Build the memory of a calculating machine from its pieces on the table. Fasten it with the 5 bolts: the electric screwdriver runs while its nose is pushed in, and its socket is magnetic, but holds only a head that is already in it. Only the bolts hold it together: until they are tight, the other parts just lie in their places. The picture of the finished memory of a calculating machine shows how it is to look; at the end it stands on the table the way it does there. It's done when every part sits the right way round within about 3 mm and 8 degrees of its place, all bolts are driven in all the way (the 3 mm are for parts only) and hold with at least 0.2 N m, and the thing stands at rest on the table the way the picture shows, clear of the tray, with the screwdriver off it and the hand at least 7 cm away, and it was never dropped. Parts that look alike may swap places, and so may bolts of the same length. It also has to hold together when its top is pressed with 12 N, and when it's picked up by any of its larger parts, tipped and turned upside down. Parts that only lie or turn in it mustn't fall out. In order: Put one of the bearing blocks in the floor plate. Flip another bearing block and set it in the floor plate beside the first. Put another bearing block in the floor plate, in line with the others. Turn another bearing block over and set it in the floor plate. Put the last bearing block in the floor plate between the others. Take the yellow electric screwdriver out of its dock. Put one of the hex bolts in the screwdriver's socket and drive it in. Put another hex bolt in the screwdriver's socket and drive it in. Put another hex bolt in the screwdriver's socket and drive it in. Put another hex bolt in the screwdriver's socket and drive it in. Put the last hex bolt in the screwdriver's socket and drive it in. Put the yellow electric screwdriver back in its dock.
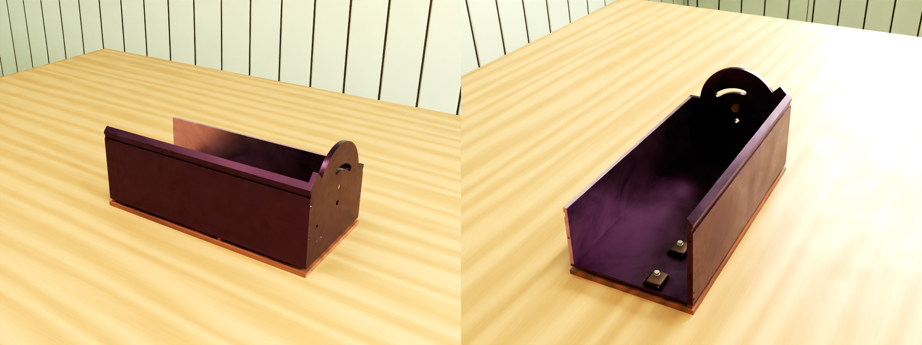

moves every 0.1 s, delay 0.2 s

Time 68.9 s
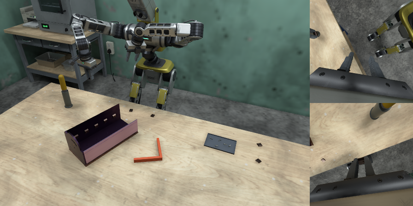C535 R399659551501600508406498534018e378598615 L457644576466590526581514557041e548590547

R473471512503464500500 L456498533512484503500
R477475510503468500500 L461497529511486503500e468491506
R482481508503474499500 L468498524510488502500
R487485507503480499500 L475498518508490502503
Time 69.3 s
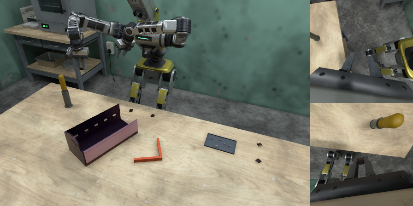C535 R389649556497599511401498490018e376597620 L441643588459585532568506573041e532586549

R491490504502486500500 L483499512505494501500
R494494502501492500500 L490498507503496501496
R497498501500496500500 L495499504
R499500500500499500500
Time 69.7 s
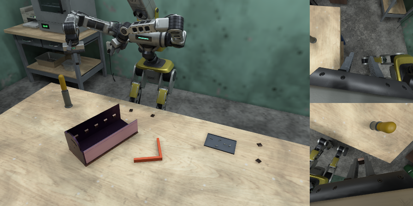C535 R385644558496599513405500468018e375596622 L433642594454582534559500580039e526584551

L500500500
hold
hold
hold
hold
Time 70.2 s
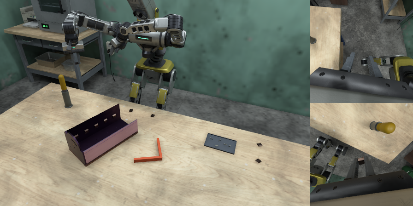C535 R385644558495599513406500467018e375596622 L433642595454582534559500581039e525584551

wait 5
R501500499 L501500499 B500500506
R506500494500498500500 L503500497500498500500 B500500519
R513500485500496500500 L507500492500496500500 B500500535
R519499479500494501500e516495480 L511500488500494500500 B500500550
R522499479500493501500 L513500488500494500500 B500500561
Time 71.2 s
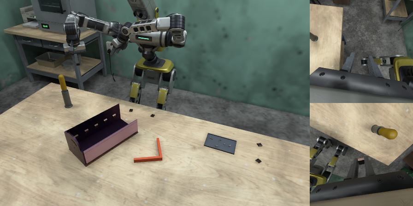C535 R395644547494599513410500457018e378596613 L439642588450582529550500587039e532584553

R522499483500494500500 L513500491500495500500 B500500568
R517500488500496500500 L510500493500496500500 B500500571
R511500492499497500500 L506499496500497500500 B500500571
R505500497 B500500567
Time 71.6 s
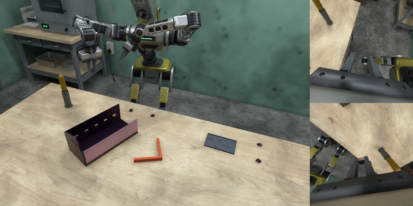C535 R422644526491599511423500436018e395595585 L454642577445582516528500596039e555583564

R497500502500501499500 L499500501 B500500559
R489500505500503500500 L494501503500502500500 B500500547
R481500507500504500500 L489500504500504500500 B500500533
R475500509500505500500 L486500505500506499500 B500500517
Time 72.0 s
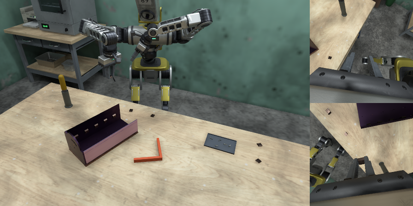C535 R443644516489599509435500424018e406595569 L467642572442582506510500600039e568582577

R472500511500506499500 L484500505500506499500 B504500505
R474500511500506499500 L484500506500506500500 B515500499
R481501507501505500500 L489500503500504500500 B529500499
R491502502 L495501499500502500500 B543500500
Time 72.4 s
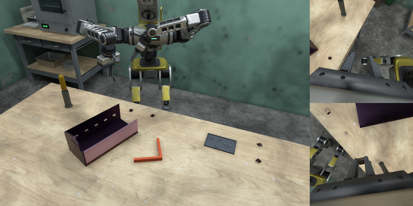C535 R436643517490599508432500427018e399596569 L462642572443582509516500599039e564584574

B554500501
R499500499 B560500501
B562500501
B559500500
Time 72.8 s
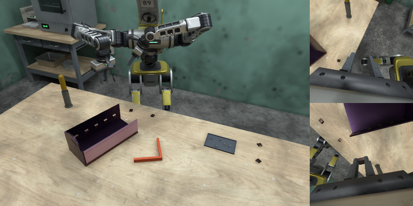C535 R436644493490599510430500428018e399596549 L463642547444582510517500599039e564584552

R500500501 L500500501 B553500500
B544500500
R500499501499500500500 B532500501
B517500501
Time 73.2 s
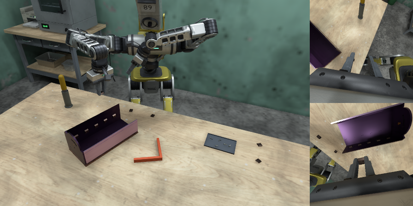C535 R437644473490599510430500428018e400596526 L464642527444582510517500599039e566584529

hold
hold
hold
hold
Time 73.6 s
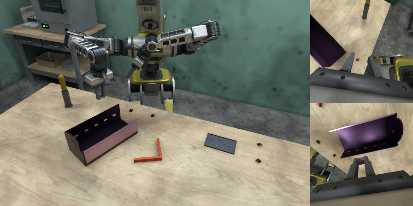C535 R437644469490599509430500428018e401596522 L465642523444582510517500599039e566584525

hold
hold
hold
hold
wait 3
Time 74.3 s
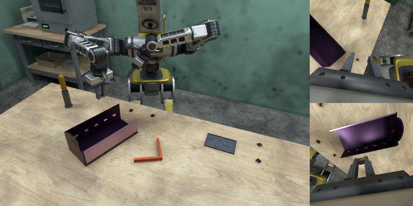C535 R437644469490599509430500428018e401596522 L465642523444582510517500599039e566584525

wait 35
R500503500 L500503500
R500507500 L500507500
R501514500 L499515501
R502521500 L499521501
R502530500 L499530501
R502539500 L500538501
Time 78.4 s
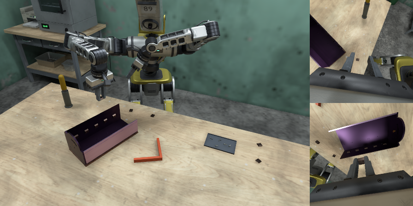C535 R438648469490599509430500428018e400598521 L464647523444582510517500599039e565586523

R502546501 L500546501
R502551501 L501552501
R501551501e499518494 L501553501
R501550502 L501551500
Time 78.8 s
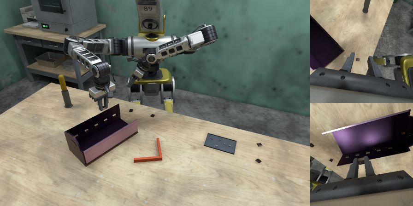C535 R439665469490599510430500428018e398606519 L464664523444582510517500599039e561591519

R501544502 L501546500
R499539501 L501541501
R499530499 L501533500
R499523500 L500526500
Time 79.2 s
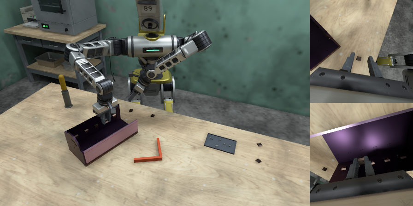C535 R439686470490599510430500428018e399613517 L464685524444582510517500599039e551596516

R499516500 L500517500
R499510500 L500510500
L500505500
R500501500
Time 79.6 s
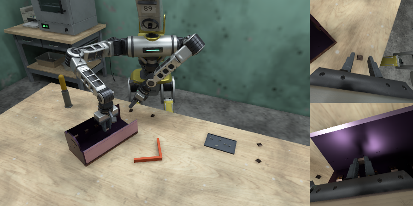C535 R438695469490599510430500428018e399617516 L465695524444582510517500599039e546598515

hold
hold
hold
hold
hold
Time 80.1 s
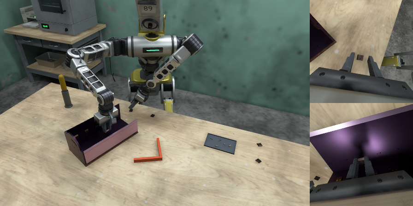C535 R438696470490599509430500428018e399617516 L464696524444582510517500599039e545598516

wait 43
R500503499
R499506499
R499509499
R499510500
R500510500
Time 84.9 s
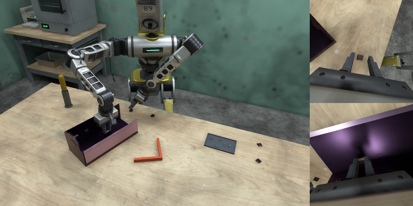C535 R438698469490599509430500428018e399618515 L464696524444582510517500599039e545598516

R500508500
R499505500
hold
hold
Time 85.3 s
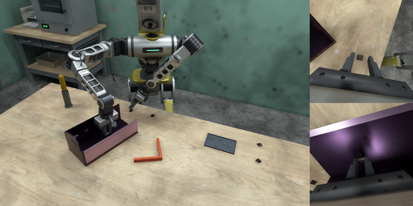C535 R438701469490599509430500428018e400620515 L464696524444582510517500599039e545598516

R499503500
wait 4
R499504500500500500515
R499504500500500500512
hold
hold
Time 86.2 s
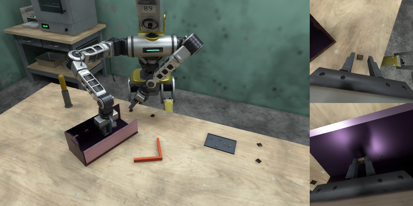C535 R438701469490599510430500428033e400620515 L464696524444582510517500599039e545598516

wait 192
R499500501
R500499500
R500498500500500501500
R501497500
R501498499
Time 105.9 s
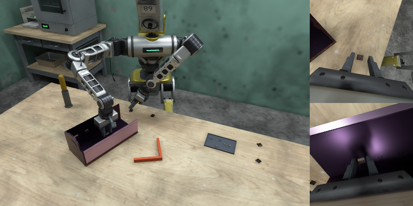C535 R438701469490599510430500428030e400620515 L464696524444582510517500599039e545598516

R501499499500499500500
hold
hold
R500500500500500500491
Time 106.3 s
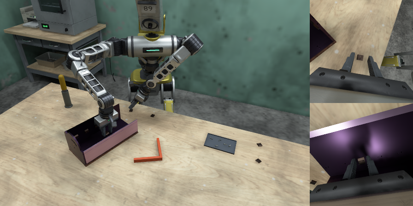C535 R438700469489599509431499428030e400619515 L464696524444582510517500599039e545598516

hold
hold
hold
R500500500500500500479
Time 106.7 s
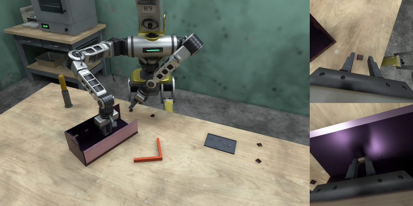C535 R438700469489599509431499428021e400619515 L464696524444582510517500599039e545598516

hold
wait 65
R499500500
R499500501
R499501501
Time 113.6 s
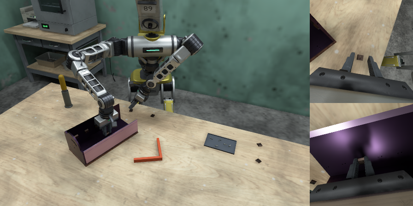C535 R438700469489599509431499428018e400619515 L464696524444582510517500599039e545598516

R499502500
R500503500
hold
R499503500
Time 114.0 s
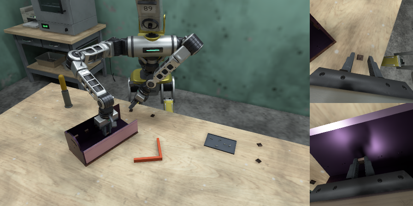C535 R438701469489599509431499428018e400620515 L464696524444582510517500599039e545598516

hold
hold
hold
hold
hold
hold
hold
hold
hold
hold
hold
hold
hold
hold
hold
hold
hold
hold
hold
hold
hold
hold
hold
hold
hold
hold
hold
hold
hold
hold
hold
hold
hold
hold
hold
hold
hold
hold
hold
hold
hold
hold
hold
hold
hold
hold
hold
hold
hold
hold
hold
hold
hold
hold
hold
hold
hold
hold
hold
hold
hold
hold
hold
hold
hold
hold
hold
hold
hold
hold
hold
hold
hold
hold
hold
hold
hold
hold
hold
hold
hold
hold
hold
hold
hold
hold
hold
hold
hold
hold
hold
hold
hold
hold
hold
hold
hold
R499502501
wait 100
R499502501501500500514
R499502501501500500512
hold
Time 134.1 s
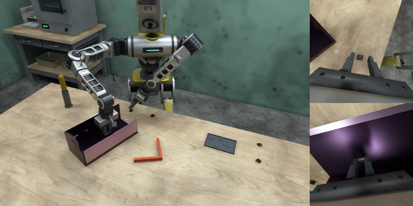C535 R438701469489599510431500428031e400620515 L464696524444582510517500599039e545598516

R500501500
hold
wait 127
R500499500e502496500 L500502500
R500497500 L499504500e494500501
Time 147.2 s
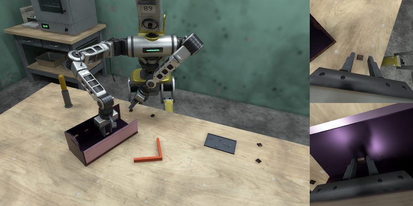C535 R438701469490599510431500428030e400620515 L464696524444582510517500599039e545598516

R501493499 L498507500
R502488499 L496511500
R502485499 L497516501
R502480498 L498513500
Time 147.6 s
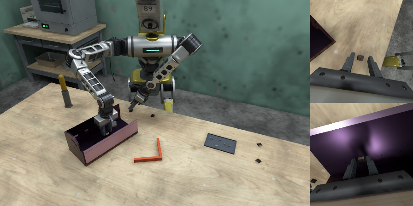C535 R438698469489599510431500428030e400617515 L464699524444582510517500599039e541599516

R502480498 L499509500
R502482498 L499506499
R502486499
R501491499 L500501500
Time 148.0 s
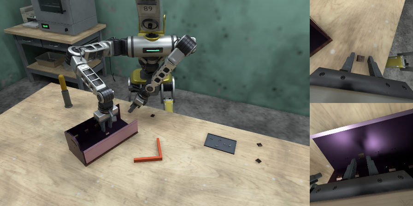C535 R439690468490599510431500428030e400614515 L463703524444582510517500599039e537600516

R500495500
hold
hold
L500500500500500500484
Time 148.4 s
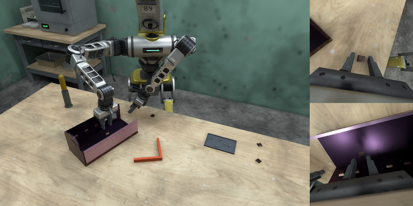C535 R439688468490599510431500428030e400612516 L463704524444582510517500599039e537600516

hold
hold
hold
L500500500500500500477
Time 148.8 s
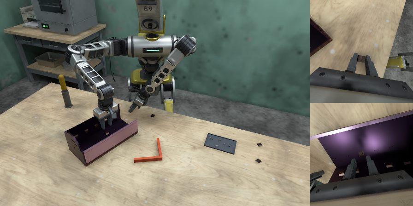C535 R439688468489599510431500428030e400613516 L463704524444582510517500599023e537600516

hold
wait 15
R503498501500501499500 L500497500
R506496502500501498500 L500494500
R509494504499502496500 L501489499501498501500
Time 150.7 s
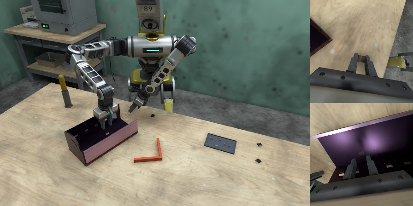C535 R439687469490599510431500428030e400612516 L463703524444582510517500599021e537600516

R511492506499503494500 L503485498503495502500
R514490507500504492500 L508480497507491503500
R518487508500504491500 L513477496510486503500
R523484511499505489500 L517476492515480505500
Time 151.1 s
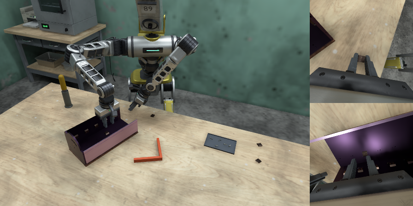C535 R443685470497600509428504430030e398612517 L464698524442581509512497599021e544598516

R525482513499506487504 L520475490519476506500
R529480514500507486500 L524476488523473507500
R531477514501507485500 L527477488526471508500
R531475515501507484500 L528478488528471509500
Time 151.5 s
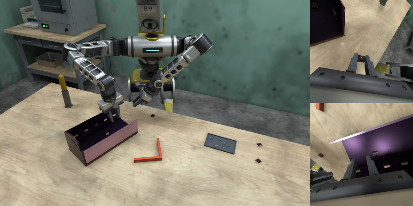C535 R455677476517598507424518437034e394611521 L473686519432573508478469592021e566600516

R531475515501507484500 L529478488529472509500
R531475515501507484500 L529478487530474509500
R532476515501507484503 L529477487531475510500
R531476516502507484500 L529478487532476510500
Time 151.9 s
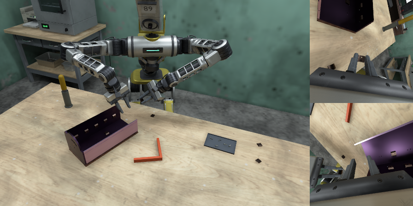C535 R467667481537593506424534444034e390611524 L484678514422562506454436561021e592611524

R531477516502507484496 L529479488533477510500
R530476515502507483500 L528479488534479511500
R530475515503506483500e496500504 L528478487535480511500
R530476514503506484500 L528477486536482511500
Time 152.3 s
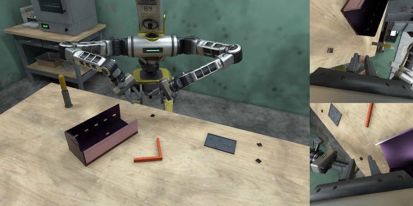C535 R482656489561579502430554454033e387612526 L498667508411545503455411498021e608619537

R529476514503505485500 L528477487536484511500
R529478514503505485500 L528478487536486512500
R528480512503504486500 L528478488536487512500
R527484509503504488500 L524478489534489511500
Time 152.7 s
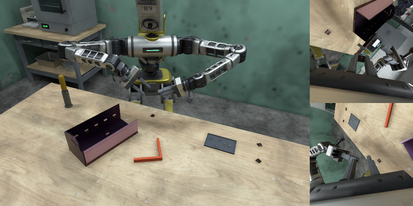C535 R493647494575566500439569461033e387612527 L508659503405532501472419449021e616622547

R524488507502503490500 L518479491530491510500
R520492505501502492500 L510482493524493508500
R517494504501502494500 L503485496518495507500
R514497503501501496500 L497488498511497504500
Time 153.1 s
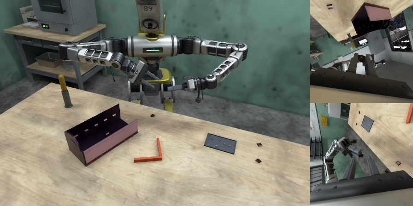C535 R504641497585553497450580466033e390612524 L518650498402517497494450414021e618622553

R511499502 L493491500506499502500
R507501500500500499500 L492494500503500501500
R505502499 L494497501
hold
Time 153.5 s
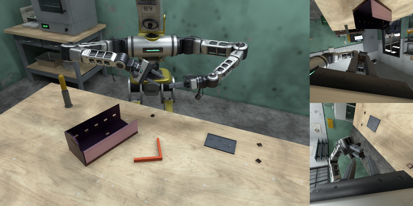C535 R510639498587548497453582468033e393611522 L516645498401513496499464407021e618621552

L499499500
hold
hold
hold
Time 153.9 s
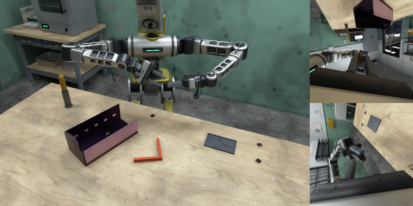C535 R510640498588548497454582468033e393611521 L515644498401513496499464407021e618621551

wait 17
R501500500
R503501500500501500500
R504503500500501499500
R507504500500501499500
R508505499500501499500
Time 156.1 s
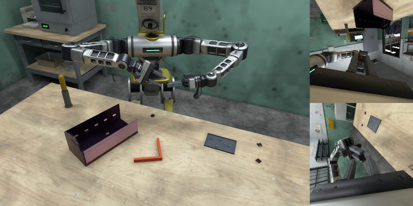C535 R511640498588547496454583468033e394611521 L515644498401513496499464407021e618621551

R508504499500501499500
R507504499500501499500
R505503499
R503502499
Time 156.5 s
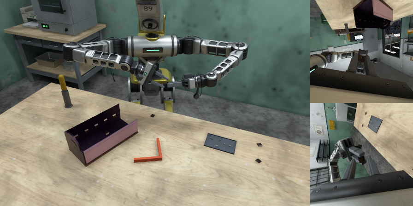C535 R515642498588546494454583469033e397610519 L515644498401513496499464407021e618621551

hold
hold
R500500500500500500467
hold
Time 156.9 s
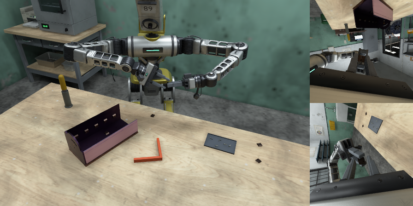C535 R515643497589546494455583469033e397610518 L515644498401513496499464407021e618621551

hold
hold
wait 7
L500500500500500500518
hold
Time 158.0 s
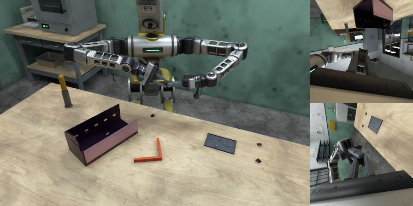C535 R515643497589546494455583469018e397610518 L515644498401513496499464407021e618621551

hold
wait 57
L500501500
R497499500 L502502499
R494499500500500501500 L505503499
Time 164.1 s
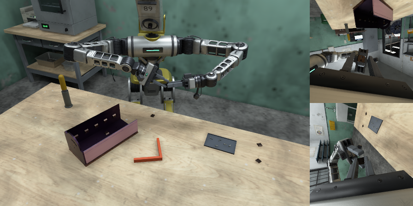C535 R515643497589546494455583469018e397610518 L515644498401513496499464407039e618621551

R488501498500499503500 L510504499500500498500e502496505
R482503496499499505500e490502508 L515505499500500496500
R473508492498498508500 L520504498500500492500
R467512488498496511500 L524504499501500488500
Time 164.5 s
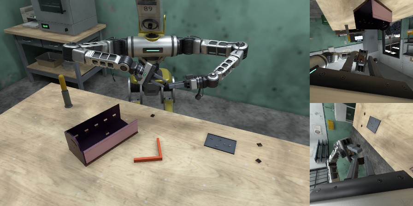C535 R511643497587550495451581468018e394611521 L519646497401515496498464407039e618620553

R461519484497495515500 L528504499501500483500
R456524481497494518500 L531504499501500479500
R453526479497493520500e495497505 L532502501501500475500
R453526477497493520500 L533500502502500473500e500483509
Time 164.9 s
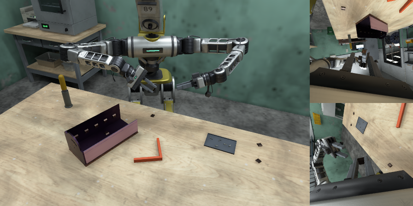C535 R492652489573569499437566460018e389613525 L533648497409542496489467406039e620614559

R452525476497493520500 L534499502502500472500e499488505
R452527477497492521500 L534499502502500471500
R451527476497491521500 L534499502501500471500
R452526475498491521500 L535499501501501471500
